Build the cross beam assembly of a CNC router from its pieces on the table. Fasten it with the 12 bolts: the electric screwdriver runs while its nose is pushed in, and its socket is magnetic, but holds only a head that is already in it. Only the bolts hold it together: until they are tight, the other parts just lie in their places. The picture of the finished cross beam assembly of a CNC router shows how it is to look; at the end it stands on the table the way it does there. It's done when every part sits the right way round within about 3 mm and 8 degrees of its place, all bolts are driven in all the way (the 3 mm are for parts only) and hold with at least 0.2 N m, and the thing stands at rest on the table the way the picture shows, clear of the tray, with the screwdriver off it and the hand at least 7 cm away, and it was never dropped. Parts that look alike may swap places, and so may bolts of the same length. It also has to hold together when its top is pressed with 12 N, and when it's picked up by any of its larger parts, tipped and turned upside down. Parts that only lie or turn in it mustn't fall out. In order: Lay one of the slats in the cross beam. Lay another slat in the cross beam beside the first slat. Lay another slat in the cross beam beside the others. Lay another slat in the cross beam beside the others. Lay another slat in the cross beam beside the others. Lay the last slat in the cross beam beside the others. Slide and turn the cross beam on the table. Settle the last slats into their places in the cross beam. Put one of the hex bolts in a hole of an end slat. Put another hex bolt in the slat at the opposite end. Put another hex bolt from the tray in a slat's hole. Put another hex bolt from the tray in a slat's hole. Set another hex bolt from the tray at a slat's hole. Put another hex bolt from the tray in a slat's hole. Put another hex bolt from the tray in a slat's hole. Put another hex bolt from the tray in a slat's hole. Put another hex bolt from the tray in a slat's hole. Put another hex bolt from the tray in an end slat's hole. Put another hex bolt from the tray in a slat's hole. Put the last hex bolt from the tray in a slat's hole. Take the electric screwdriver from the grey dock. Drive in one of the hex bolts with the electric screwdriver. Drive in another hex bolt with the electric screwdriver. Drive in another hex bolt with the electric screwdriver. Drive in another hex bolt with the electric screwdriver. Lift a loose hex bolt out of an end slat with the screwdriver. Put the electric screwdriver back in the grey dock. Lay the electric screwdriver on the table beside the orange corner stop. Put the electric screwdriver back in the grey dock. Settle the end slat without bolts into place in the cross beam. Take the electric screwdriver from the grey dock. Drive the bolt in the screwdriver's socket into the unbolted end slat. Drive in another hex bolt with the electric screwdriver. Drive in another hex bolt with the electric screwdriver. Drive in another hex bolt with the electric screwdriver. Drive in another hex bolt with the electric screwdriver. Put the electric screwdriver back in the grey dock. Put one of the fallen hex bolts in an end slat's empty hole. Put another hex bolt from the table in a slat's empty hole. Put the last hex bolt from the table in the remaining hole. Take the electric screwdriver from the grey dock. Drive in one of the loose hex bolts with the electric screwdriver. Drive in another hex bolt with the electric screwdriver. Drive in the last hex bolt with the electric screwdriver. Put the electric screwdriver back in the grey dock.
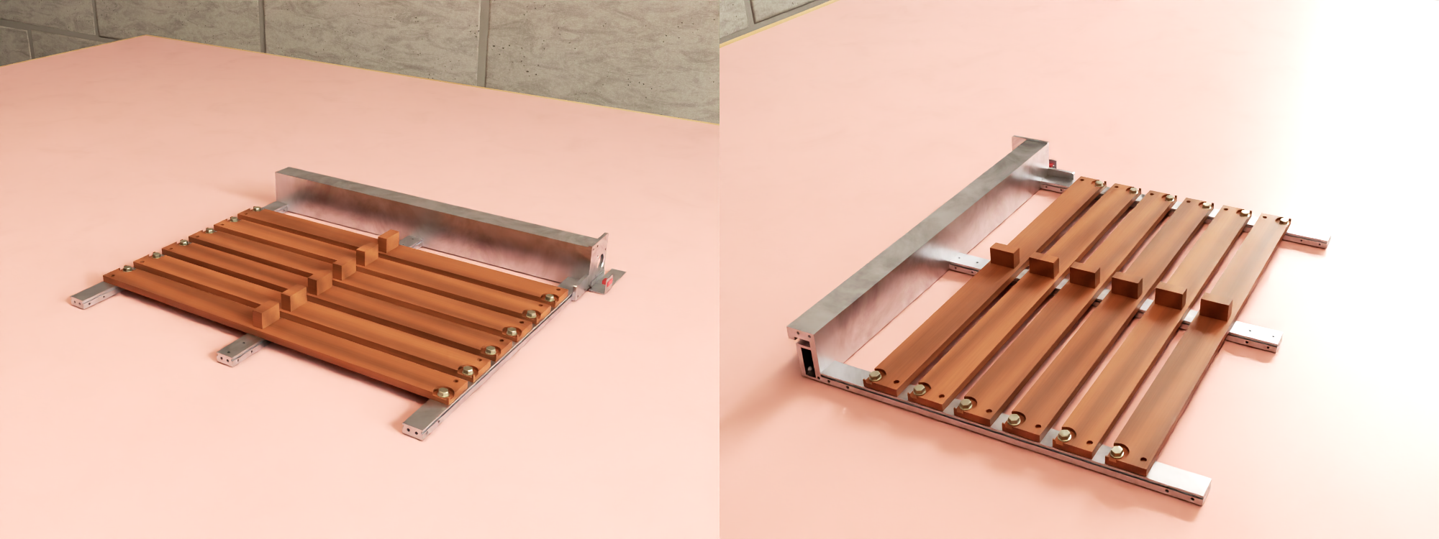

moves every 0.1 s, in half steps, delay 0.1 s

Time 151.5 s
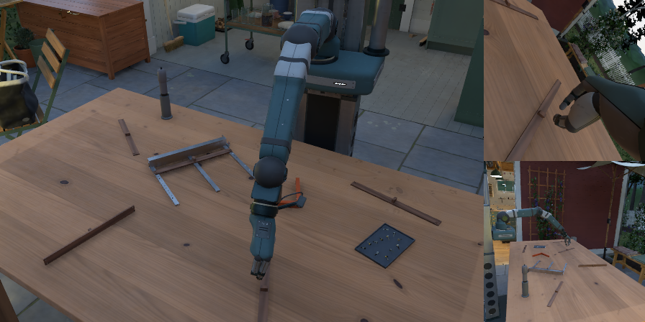C534 R509698435488599502485500401010t515529624i515564625m506544573e537594532

Rm500500501
Rt500499500
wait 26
R501502502t500501500i500499500
R507516501501496502500t500505499i500495499m500500499
R516534500500492504500t501508498i501492498m500500497
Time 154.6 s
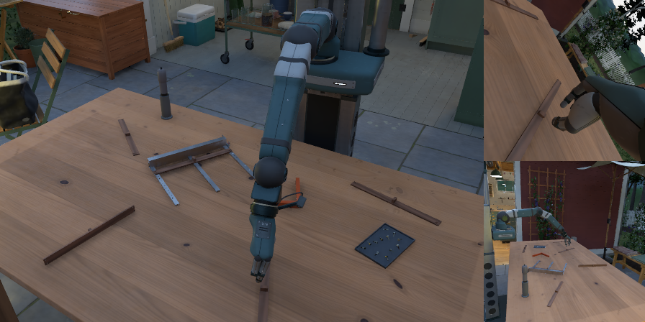C534 R509698435488599501485500401014t515527624i515567625m506544574e537594532

R518546499500492504500
R513548500500494504500t500498501i499503501m500500501
R506540499
R501530502
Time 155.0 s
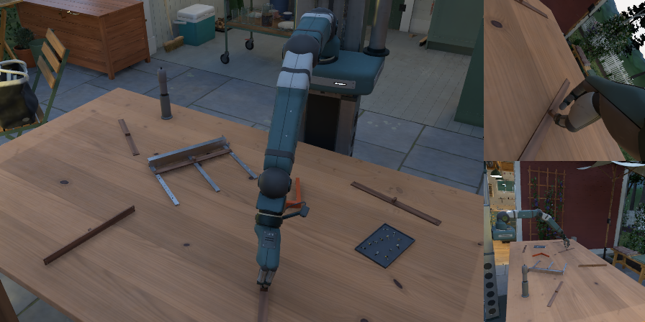C534 R512707435485599501491500400004t516533623i516561624m506544572e539601531

R501516502500500500500i500501500
Rt500499500
R500502500t500499500
Rt500505500i500496500
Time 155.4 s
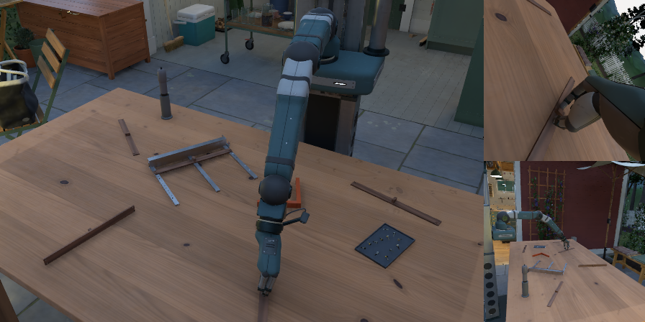C534 R512711435485599501491500400010t515529624i515565625m506544574e539604530

Rt500505500
Ri500495500
Rt500505500i500495500
Ri500495500
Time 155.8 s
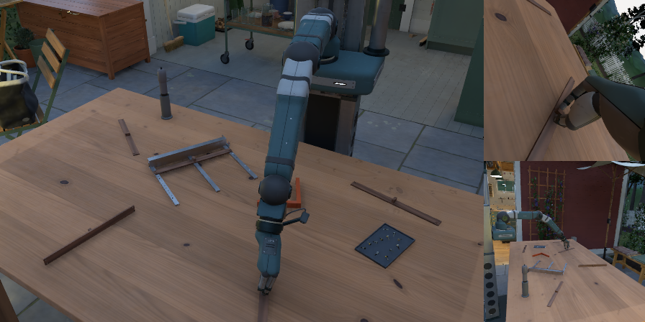C534 R512711435485599501491500400004t515533624i515561626m506544574e539605530

Rt500504500i501494500
Rt500505500i501494500
Rt500505500i501493500
Rt501502499i501496498
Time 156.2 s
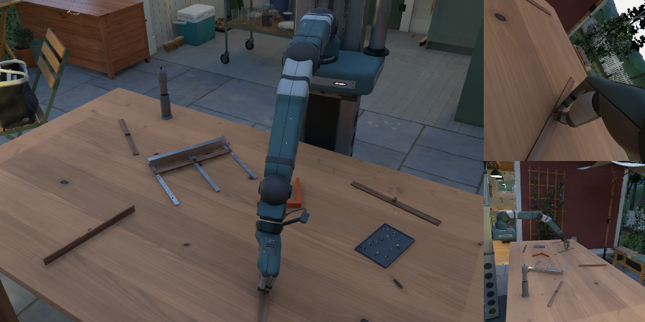C534 R512710435485599501491499400000t515537625i516557627m506544574e539604530

Rt501506498i501492497m500500499
Rt501508497i502490496m500500497
hold
Rt501509497m500500497
